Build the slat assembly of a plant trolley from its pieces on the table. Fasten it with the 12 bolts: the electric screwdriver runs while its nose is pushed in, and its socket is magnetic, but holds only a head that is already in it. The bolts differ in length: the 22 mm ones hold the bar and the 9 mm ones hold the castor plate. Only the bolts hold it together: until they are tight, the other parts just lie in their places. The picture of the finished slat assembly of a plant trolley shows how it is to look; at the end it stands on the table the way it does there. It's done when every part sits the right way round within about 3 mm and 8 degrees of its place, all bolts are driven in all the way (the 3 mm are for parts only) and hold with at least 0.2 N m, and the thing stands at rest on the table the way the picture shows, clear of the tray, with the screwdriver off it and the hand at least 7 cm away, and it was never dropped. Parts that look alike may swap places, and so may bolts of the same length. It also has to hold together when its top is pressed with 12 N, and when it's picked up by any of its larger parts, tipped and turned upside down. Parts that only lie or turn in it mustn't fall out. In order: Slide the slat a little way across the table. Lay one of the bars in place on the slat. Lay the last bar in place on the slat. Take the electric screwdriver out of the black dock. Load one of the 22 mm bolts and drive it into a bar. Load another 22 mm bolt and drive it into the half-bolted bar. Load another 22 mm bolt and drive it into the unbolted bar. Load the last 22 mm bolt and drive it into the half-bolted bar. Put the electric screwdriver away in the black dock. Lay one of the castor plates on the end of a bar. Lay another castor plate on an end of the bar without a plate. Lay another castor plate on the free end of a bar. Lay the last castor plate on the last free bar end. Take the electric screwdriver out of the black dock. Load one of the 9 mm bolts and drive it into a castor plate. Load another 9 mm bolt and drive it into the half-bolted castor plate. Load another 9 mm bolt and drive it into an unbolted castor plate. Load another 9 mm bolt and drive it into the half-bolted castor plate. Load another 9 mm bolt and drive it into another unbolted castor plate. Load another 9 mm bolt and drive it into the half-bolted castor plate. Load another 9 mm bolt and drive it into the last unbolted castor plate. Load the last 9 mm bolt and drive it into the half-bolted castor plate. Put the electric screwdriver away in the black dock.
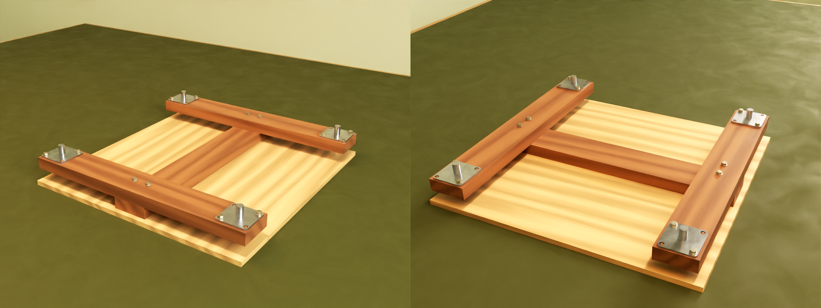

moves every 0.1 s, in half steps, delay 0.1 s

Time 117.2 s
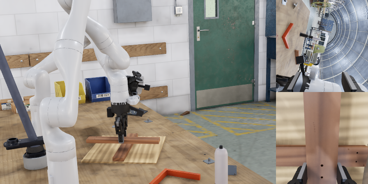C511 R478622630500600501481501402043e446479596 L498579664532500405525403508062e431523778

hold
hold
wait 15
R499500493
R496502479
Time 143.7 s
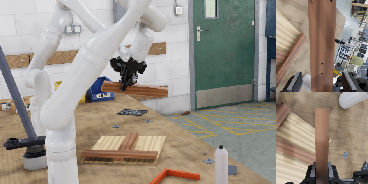C511 R481569643460584537472450582014e496483539 L492572656528549418540416463062e416478740

L507514477
L506512481
L504508491
hold
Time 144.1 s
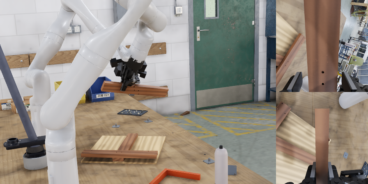C511 R481569643460584537472450582014e496483539 L494575652528549417540416464062e420480741

hold
L502500501500500500460
L502500501500500500460
L500500500500500500460
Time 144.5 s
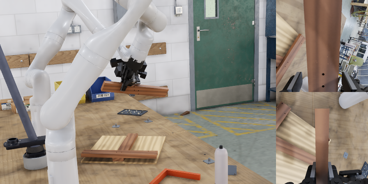C511 R481569643460584537472450582014e496483539 L494575652528549417540416464062e420480741

hold
R499498502501500498500 L500502500502500501460
L500500500502500501490
R500498500 L500500500500500500490
